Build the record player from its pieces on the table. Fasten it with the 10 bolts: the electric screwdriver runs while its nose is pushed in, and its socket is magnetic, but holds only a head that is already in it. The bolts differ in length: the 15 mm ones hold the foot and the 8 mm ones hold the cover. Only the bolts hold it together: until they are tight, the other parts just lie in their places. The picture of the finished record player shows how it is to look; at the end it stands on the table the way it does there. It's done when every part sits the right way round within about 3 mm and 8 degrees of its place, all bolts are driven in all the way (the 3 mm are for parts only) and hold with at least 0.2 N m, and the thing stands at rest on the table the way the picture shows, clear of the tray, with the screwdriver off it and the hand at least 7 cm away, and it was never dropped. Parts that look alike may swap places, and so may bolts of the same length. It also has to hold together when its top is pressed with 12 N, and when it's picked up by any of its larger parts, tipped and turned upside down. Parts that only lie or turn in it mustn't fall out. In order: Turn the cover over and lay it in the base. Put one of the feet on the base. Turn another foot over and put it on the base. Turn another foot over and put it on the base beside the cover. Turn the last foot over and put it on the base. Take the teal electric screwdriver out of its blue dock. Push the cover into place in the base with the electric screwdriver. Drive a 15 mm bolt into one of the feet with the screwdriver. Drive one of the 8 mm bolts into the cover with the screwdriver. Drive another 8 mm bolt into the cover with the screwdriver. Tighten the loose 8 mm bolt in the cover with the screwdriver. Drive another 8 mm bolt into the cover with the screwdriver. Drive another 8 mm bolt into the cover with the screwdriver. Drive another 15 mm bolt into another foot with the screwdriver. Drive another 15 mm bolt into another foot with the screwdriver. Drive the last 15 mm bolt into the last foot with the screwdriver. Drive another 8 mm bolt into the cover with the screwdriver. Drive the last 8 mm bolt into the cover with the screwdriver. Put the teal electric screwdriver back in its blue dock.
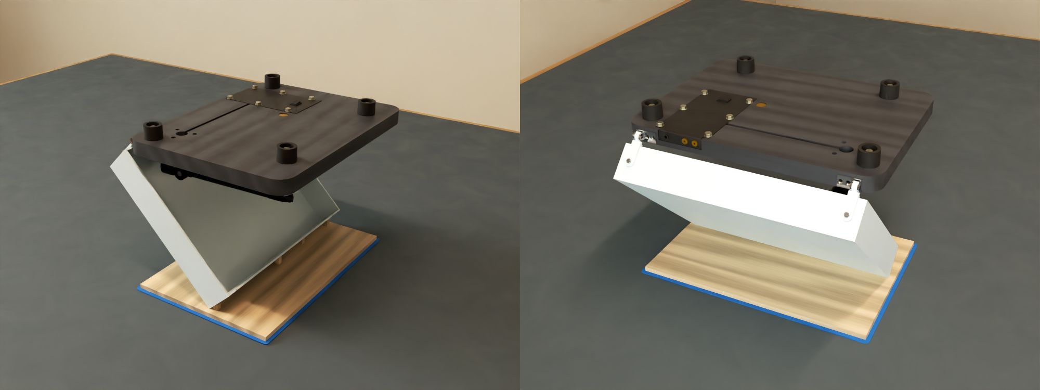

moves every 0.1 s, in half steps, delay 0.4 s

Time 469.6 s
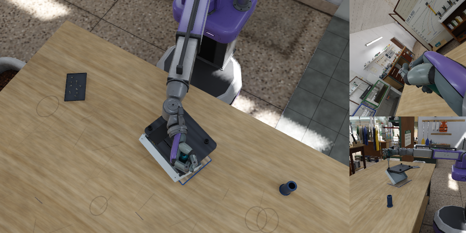C567 R512738306577498436436499423000t537565601i519532574m505529574r492525570l479529572e496744384

hold
Rt497501499
hold
hold
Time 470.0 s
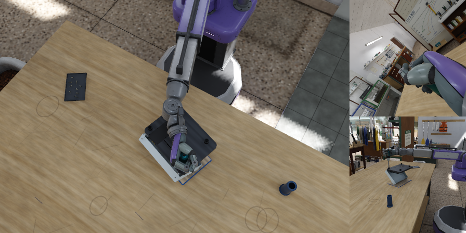C567 R512738306577499436436499423000t537565601i519532574m506528574r492525570l479528572e496744384

hold
hold
R499502504m499501498
Rt497502500l504498476
hold
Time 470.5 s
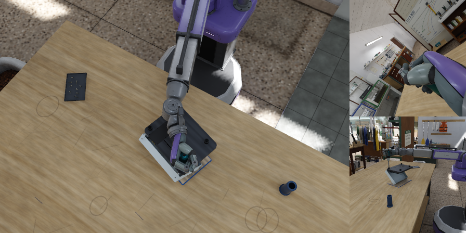C567 R512738306577499436436499423000t537565601i519532574m506528574r492525570l479528572e496744384

hold
Rt498502500
Rm500500499
hold
Rm501500499
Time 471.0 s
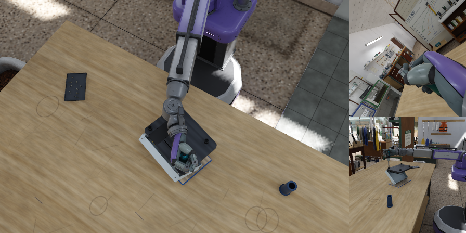C567 R512738306577499436436499423000t537565601i519532574m505529574r492525570l479528572e496744384

hold
Rt497502499
hold
hold
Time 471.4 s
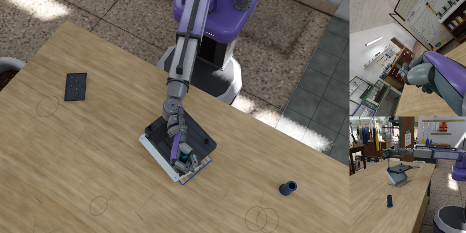C567 R512738306577499437437499423000t537565602i519532574m505529574r492525570l478528572e496744384

hold
Rm500499498
R497502503
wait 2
Rr500503482
hold
Rm500500498
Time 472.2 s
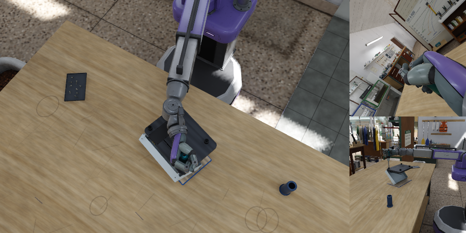C567 R512738306577499437436499423000t537565602i519532574m506529574r492525570l479528572e496744384

hold
hold
Rt497503499
R499502502
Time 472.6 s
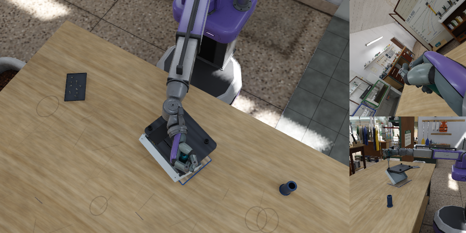C567 R512738306577499436436499423000t537565602i519532574m506528574r492525570l479528572e496744384

hold
Rr499503482
hold
Rm499501499
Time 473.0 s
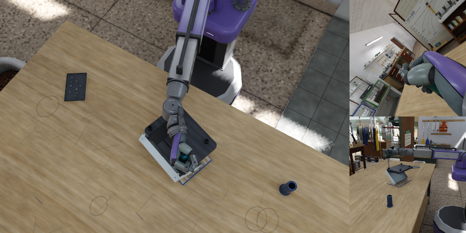C567 R512738306577499436436499423000t537565602i519532574m506529574r492525570l479528572e496744384

Rt497502499
hold
hold
Rm500500498
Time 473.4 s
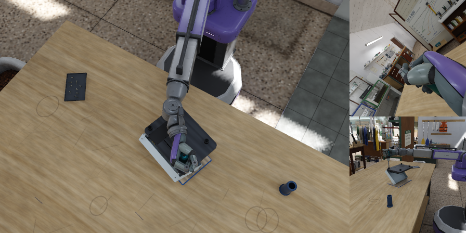C567 R512738306577499437436499423000t537565602i519532574m506529574r492525570l478528572e496744384

hold
Rm501500498
hold
hold
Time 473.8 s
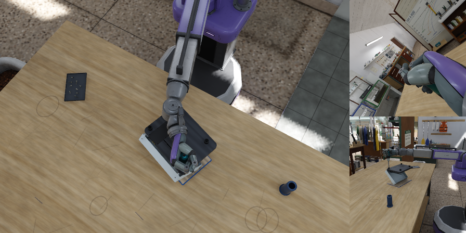C567 R512738306577499436436499423000t537565601i519532574m506529574r492525570l478528572e496744384

R499502502
hold
Rm500499498
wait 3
Rr500503482
hold
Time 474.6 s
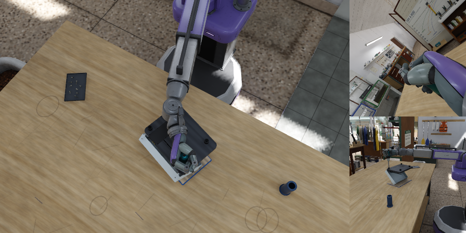C567 R512739306577499436436499423000t537565601i519532574m506529574r492525570l478528572e496744384

hold
hold
hold
Rm500500498
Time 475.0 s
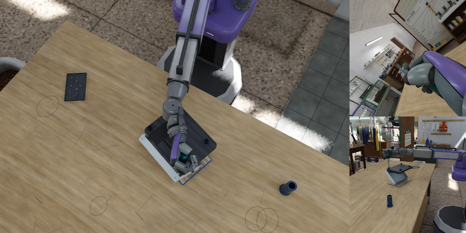C567 R512739306577499436436499423000t537565601i519532574m506529574r492525570l478528572e496744384

hold
hold
R499502504
hold
Rt496501499
R497502503
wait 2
Rt497502500
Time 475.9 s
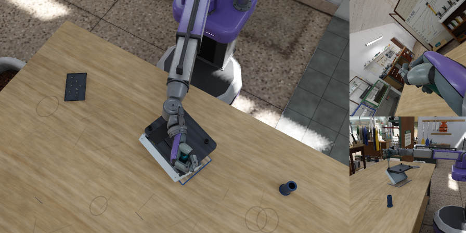C567 R512739306577499436436499423000t537565601i519532574m506529574r492525570l478528572e496745385

hold
Rm500501499
hold
hold
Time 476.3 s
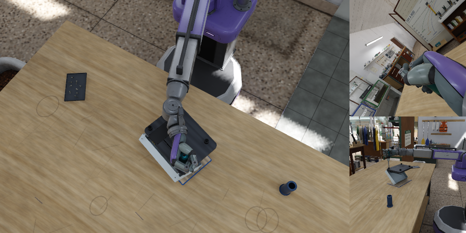C567 R512739306577499436436499423000t537565601i519532574m506529574r492525570l478528572e496745384

hold
Rm500500498
R499502502
Rt498502500
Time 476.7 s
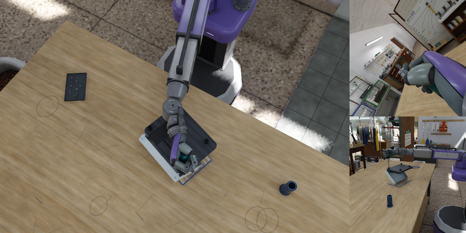C567 R512739306577499436436499423000t537565601i519532574m506529574r492525570l478528572e496745384

hold
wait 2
Rt497503498m500499498
hold
hold
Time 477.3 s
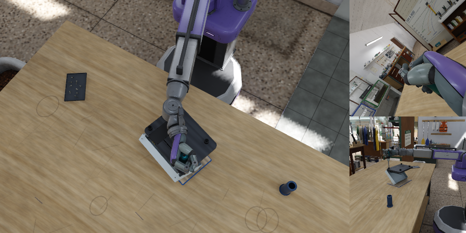C567 R512739306577499436436499423000t537565602i519532574m505529574r492525570l478528572e496745384

hold
hold
hold
hold
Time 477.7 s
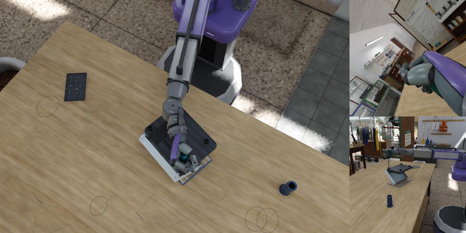C567 R512739306577499436436499423000t537565601i519532574m505529574r492525570l478528572e496745384

hold
hold
R499496502m500500498
R499492502
R497490503
R497488505
R499488504
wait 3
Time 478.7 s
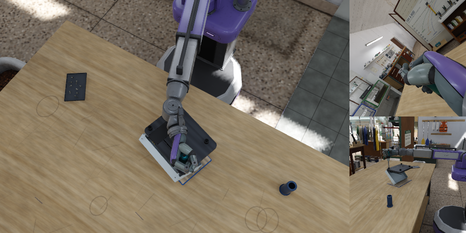C567 R512738306577498436436499423000t537565601i519532574m505529574r492525570l478528572e496744384

hold
Rt497502500
hold
hold
Rt497502499
Rm500501499
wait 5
Rm501500498
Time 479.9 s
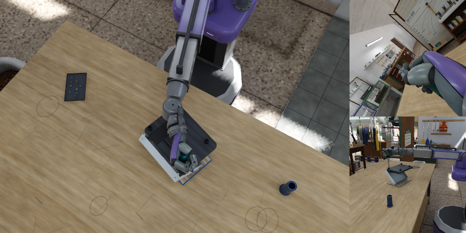C567 R512737306577498436436499423000t537565602i519532574m505529574r492525570l478528572e496744385

hold
Rm500499498
hold
Rt497501500
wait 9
Rt497502499
Rl505499475
hold
hold
Rm500500498
hold
hold
Rr499503482
Rt498502499
Rl504498476
hold
hold
hold
hold
hold
hold
Rr500503482
hold
hold
hold
hold
Rt497501500
Rm501501498
hold
Rl504498476
Rm500500498
hold
Rt497502500
hold
hold
hold
Rt497502499
Rm500499498
hold
hold
Rr500503482
hold
hold
hold
hold
hold
Rm499500498
hold
Rl504499475
Rm500500498
hold
hold
Rt497502499
hold
Rm501500498l505499475
hold
hold
hold
hold
hold
Rl504499476
hold
Rt497501499
hold
hold
Rm500500498l503498476
hold
Rt497501500
hold
hold
Rt498501501l504499476
hold
Rm499501498l505499476
R499494504
R499492502t497502499
R497492503m500500498
hold
R497496503t497503499
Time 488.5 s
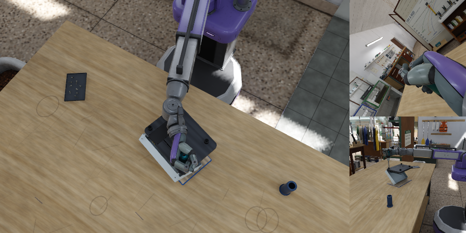C567 R512737306577498436436499423000t537565602i519532574m505529574r492525570l478528572e496744385

R499498502
R499500502
R499502502m501499498
R499504504
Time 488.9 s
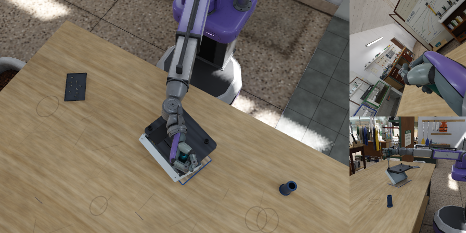C567 R512737306577498436436499423000t537565602i519532574m505529574r492525570l479528572e496743385

Rl504498476
R501500504
hold
hold
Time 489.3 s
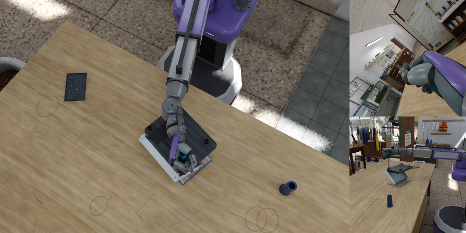C567 R512737306577498436436499423000t537565602i518532574m505529574r492525570l479528572e496744384

hold
Rt497502499
R499498502
R499500502
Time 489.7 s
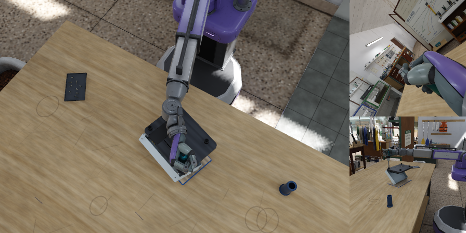C567 R512738306577498436436499423000t537565602i519532574m506529574r492525570l478528572e496745385

R499504502m500500498
R499508502
R499508502
hold
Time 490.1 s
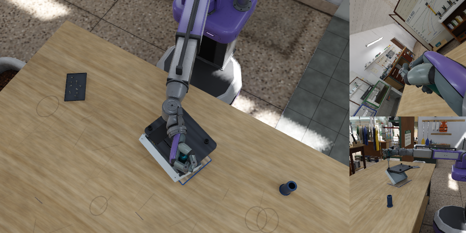C567 R512738306577497436436499423000t537565602i519532574m506529574r492525570l478528572e496745385

hold
hold
hold
Rm499500499
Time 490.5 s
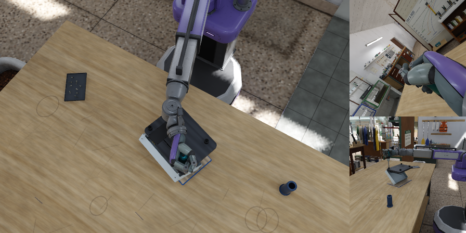C567 R512739306577498436436499423000t537565601i519532574m506529574r492525570l479528572e496745384

R497504503
hold
Rt497501499
R499504502r499503482
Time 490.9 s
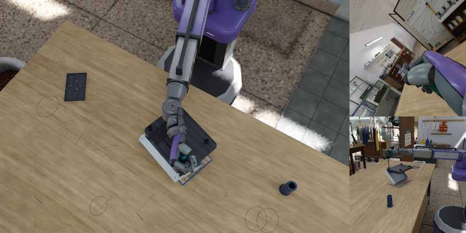C567 R512739306577498436436499423000t537565601i519532574m506529574r492525570l479528572e496745384

R497504503
R499504502500500500500m501500498
hold
R497504503
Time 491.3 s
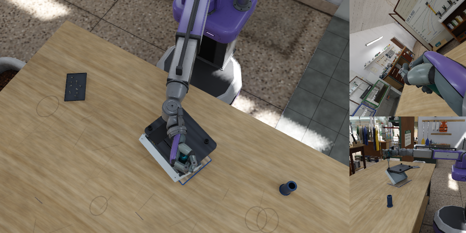C567 R512739306577498437437499423000t537565601i518532574m505529574r492525570l479528572e496745384

Rt498502500
hold
R497504503
hold
